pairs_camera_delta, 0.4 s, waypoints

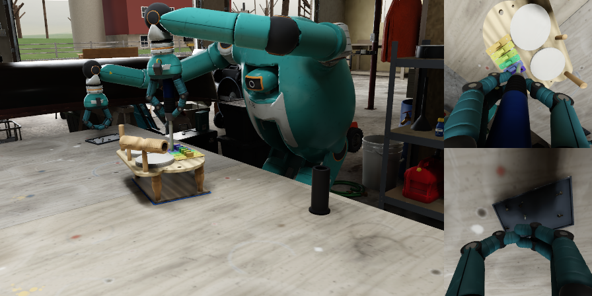R -486 -71 1576, 2 96 26, 84 -16 52, 0, tips 0 -5 128, 12 3 129, -12 4 130. L -139 -97 1052, 7 96 28, -99 3 15, 17, tips 0 17 145, 12 -18 146, -12 -15 147. Base. Camera 383, -3 -96 -26

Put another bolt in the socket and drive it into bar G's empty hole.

R: position x=-2 y=+5 z=-9 rotation rx=+0.6 ry=+25.3 rz=+7.0 thumb thumb_x=+0 thumb_y=+0 thumb_z=-1 index index_x=+0 index_y=-1 index_z=-1 middle middle_x=+0 middle_y=-1 middle_z=-1 | L: position x=+0 y=+3 z=+1 rotation rx=+0.1 ry=+0.7 rz=+0.5 grip=-14 thumb thumb_x=+0 thumb_y=-25 thumb_z=-13 index index_x=+0 index_y=+26 index_z=-13 middle middle_x=+0 middle_y=+18 middle_z=-7 | base forward=+0 left=+0 turn_left=+0.0
